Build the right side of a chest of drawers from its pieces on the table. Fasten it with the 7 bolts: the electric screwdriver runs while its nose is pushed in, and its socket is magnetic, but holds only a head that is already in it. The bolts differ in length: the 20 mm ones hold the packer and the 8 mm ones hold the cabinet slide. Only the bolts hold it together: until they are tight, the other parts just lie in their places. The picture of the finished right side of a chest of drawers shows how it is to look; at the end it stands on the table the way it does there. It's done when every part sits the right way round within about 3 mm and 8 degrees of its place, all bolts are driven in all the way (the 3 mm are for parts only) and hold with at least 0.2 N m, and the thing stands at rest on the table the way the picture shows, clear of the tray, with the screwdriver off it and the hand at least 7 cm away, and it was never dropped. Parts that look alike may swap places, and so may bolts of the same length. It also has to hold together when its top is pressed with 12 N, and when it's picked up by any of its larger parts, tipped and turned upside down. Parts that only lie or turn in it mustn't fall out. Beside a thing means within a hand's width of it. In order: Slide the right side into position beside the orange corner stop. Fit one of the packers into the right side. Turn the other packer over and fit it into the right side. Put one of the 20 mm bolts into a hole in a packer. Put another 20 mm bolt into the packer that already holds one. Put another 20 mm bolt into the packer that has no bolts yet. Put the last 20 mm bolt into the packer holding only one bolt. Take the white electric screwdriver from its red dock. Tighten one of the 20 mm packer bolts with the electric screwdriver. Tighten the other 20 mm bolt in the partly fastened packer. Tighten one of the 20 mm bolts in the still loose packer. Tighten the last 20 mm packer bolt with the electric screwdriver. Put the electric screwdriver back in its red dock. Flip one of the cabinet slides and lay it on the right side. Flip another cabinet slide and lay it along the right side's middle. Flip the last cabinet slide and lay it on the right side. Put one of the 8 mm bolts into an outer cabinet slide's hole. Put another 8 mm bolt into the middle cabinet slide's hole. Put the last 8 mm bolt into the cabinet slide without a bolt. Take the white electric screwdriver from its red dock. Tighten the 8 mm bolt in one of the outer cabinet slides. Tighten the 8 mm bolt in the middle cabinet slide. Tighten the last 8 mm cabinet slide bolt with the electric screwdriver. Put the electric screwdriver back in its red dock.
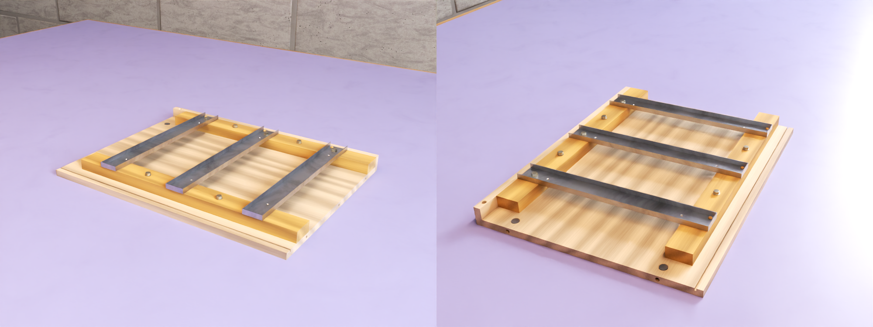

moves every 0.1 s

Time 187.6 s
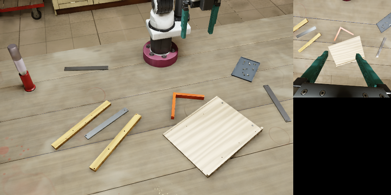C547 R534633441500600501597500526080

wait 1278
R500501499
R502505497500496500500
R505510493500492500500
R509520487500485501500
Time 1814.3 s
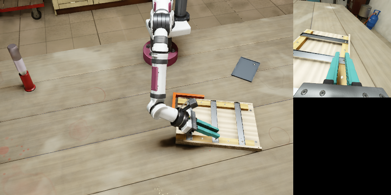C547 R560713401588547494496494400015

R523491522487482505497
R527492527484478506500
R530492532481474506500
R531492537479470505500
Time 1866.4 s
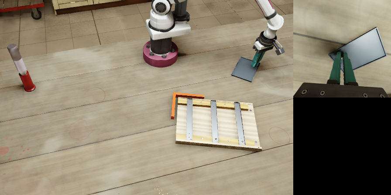C547 R621723506496600508408500461006

R500480499500501500500
R499479498500502501500
R498481495501505501500
R496486493502509502500
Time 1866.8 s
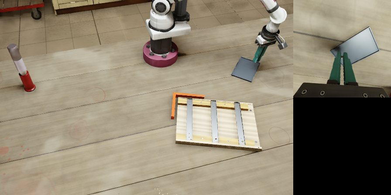C547 R621715505496600509406500465006

R494491490503514502500
R492495486503519503500
R490497482503525504500
R488498479504530505500
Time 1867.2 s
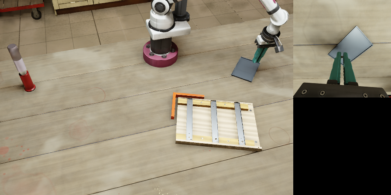C547 R617712499496599514400497491006

R486499477506534505500
R484499475506536506500
R483499474506537507500
R483498475507538507500
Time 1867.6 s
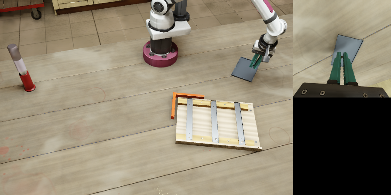C547 R611712489498597525409488540006

R484498475507538507500
R484498475508538508500
R485499475508538508500
R486499475509538508500
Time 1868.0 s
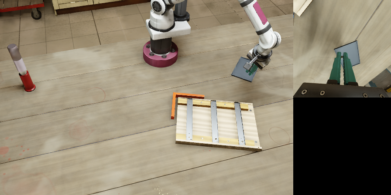C547 R604711479505593535445473579006

R486499474509537508500
R485500474510537508500
R485500474510537508500
R485500474511537508500
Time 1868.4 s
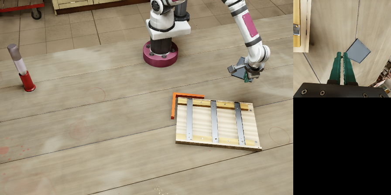C547 R599711469516589543497457590006

R484499473512536507500
R484499473512536507500
R483500472513536507500
R483500471514536507500
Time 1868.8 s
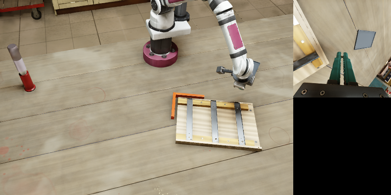C547 R592710457531583546545444569006

R482499470515536506500
R481500470516536506500
R478500470516535506500
R477501470517535505500
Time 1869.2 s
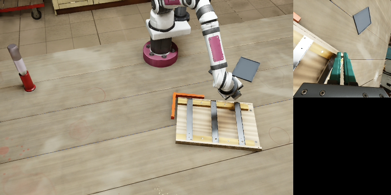C547 R584710445548576544575439523006

R476500469518535504500
R474500469519534503500
R473500469519534502500
R472500469520534501500
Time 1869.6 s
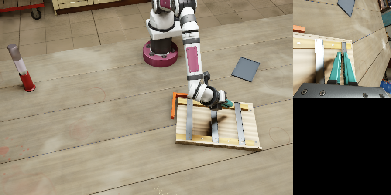C547 R574710431565567536576444468006

R469501469520534500500
R467502468521533500500
R465502469521533498500
R462503470522533497500
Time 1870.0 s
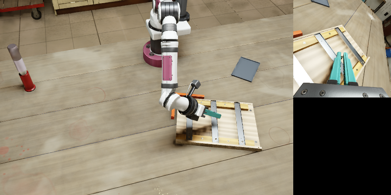C547 R560710418579558520548461422006

R459503471522532496500
R456505471522531494500
R459505475520528494500
R465506479517524494500
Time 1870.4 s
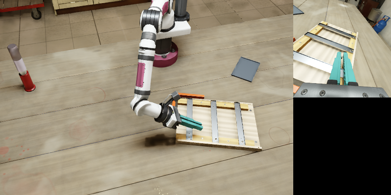C547 R543712406588548500507488401006

R475505485512517496500
R485504490506510498500
R493503495503505499500
hold
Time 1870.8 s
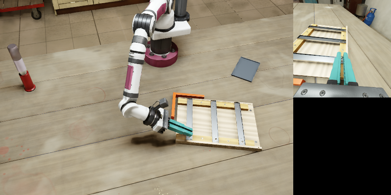C547 R535714402589545490489500401006

hold
hold
hold
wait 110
R501503500
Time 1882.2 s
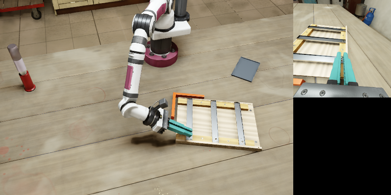C547 R535714401589545490489500401006

R502508499
R503510498
hold
R501502500
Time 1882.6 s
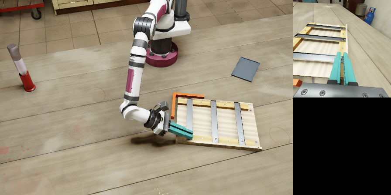C547 R536717401589545490489501401006

hold
hold
hold
hold
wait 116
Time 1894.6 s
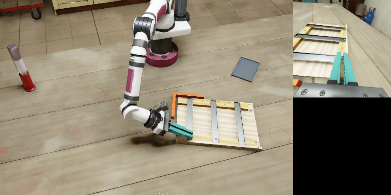C547 R536717401589545490489500401006

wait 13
R500500500
R498499500
R497498501
hold
R499499500
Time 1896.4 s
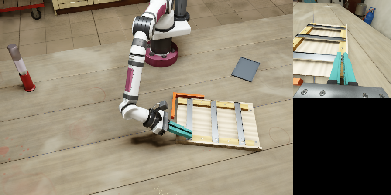C547 R535716401589545490489500401006

hold
hold
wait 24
R500502500
R500505500
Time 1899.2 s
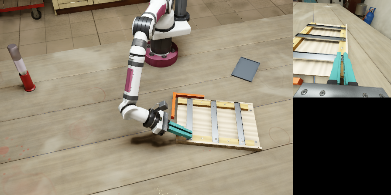C547 R535717401589545490489501401006

R500506500
R500504500
hold
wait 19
R500501500500500500504
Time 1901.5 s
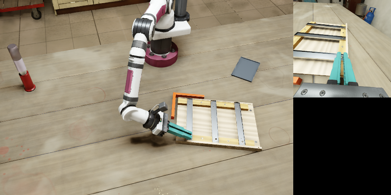C547 R535718401589544490489501401006

hold
hold
hold
hold
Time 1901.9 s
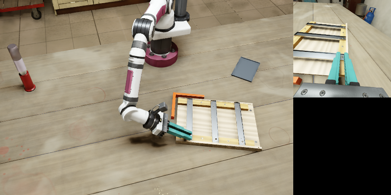C547 R535718401589544490489501401010

hold
hold
hold
hold
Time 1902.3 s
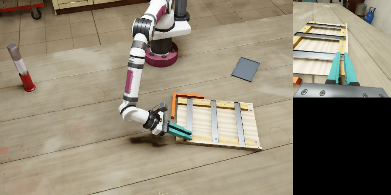C547 R535718401589544490489501401010

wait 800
R500499500
R499498500
R497496501
R496494502500500501500
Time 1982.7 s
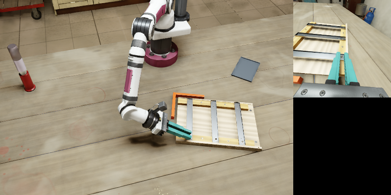C547 R534717401589545490489501401010

R494491503499498502500
R491487504497497503540
R485486506494494506540
R479486509491491510540
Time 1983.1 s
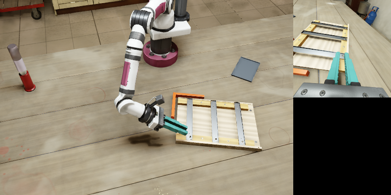C547 R530712403586550492495494400020

R470485513488486514540
R463484517486483517533
R456485520485480519500
R453486522486479521500
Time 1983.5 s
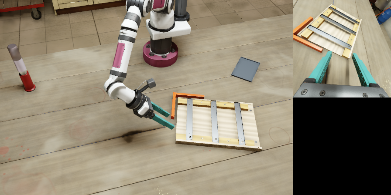C547 R514705411573569499522475406060

R449487524487478521500
R447489525489477521500
R446491525491477520500
R446491524493477520500
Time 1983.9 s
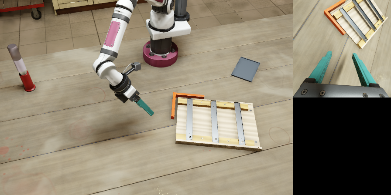C547 R492701421550586505556472422060

R446492524495478520500
R445492524497478519500
R445491525499477518500
R445490525500477518500
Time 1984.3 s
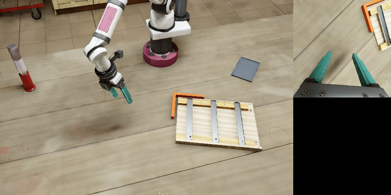C547 R470697431524596512583486446060

R445489526501477518500
R445489526503477517500
R445489525505477516500
R444490525507477516500
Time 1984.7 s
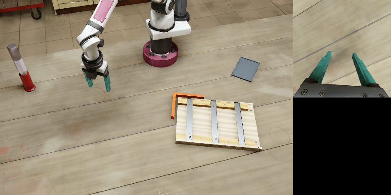C547 R447693441497598518597507475060

R444489525508477515500
R445488525510477515500
R445487524512477514500
R444486522514476514500
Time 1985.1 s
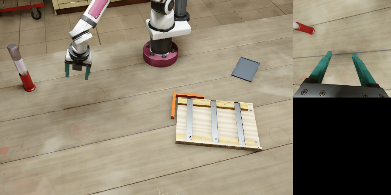C547 R425688451472592526596527509060

R444486521516475513500
R445486520518475512500
R445488519520474511500
R444490518523474510500
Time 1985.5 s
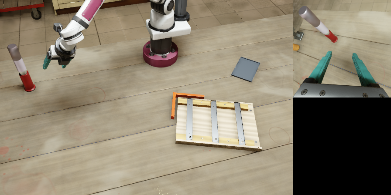C547 R402683460448578534580532550060

R444493517526473509500
R444496517527473508500
R449499514526475506500
R456501510524478505500
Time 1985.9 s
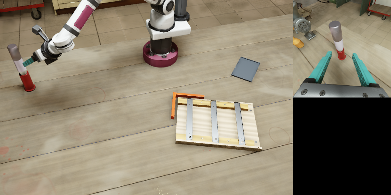C547 R380681466429560537554513583060

R469503506519483503500
R481503503513489502500
R490502502507494502500
hold
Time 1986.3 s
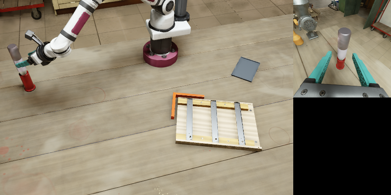C547 R373682468423552536542500591060

R499501500
hold
hold
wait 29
R498502501
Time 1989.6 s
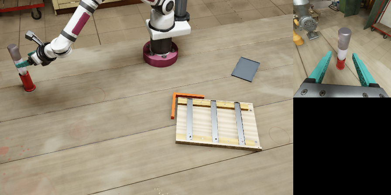C547 R372682467422552536542500591060

R496504502
R491508505
R486511508
R483513509
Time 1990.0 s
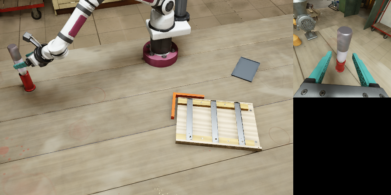C547 R368686470423552536542500591060

R483513509
R484511508
R486509507
R489508505
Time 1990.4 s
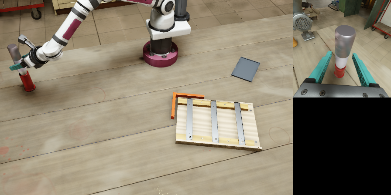C547 R362690473423552536542500591060

R492506504
R495503503
hold
hold
hold
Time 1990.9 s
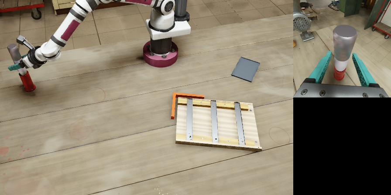C547 R360692474422552536542500591060

R500500499500500500460
R500500499500500500460
R500500500500500500460
R500500500500500500460
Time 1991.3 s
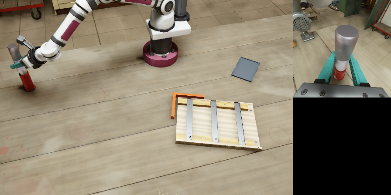C547 R360692474422552536542500591036

R501500501500500500464
hold
hold
hold
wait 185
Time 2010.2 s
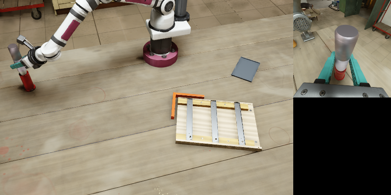C547 R360692474422552535542501591036

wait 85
R500499501
R500497500
R501493500
R501485500
R501477499
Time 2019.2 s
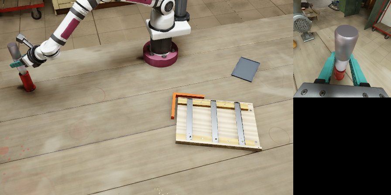C547 R360689474422552536542500591036

R500470499
R500464500
R500460500
R501459499499501500500
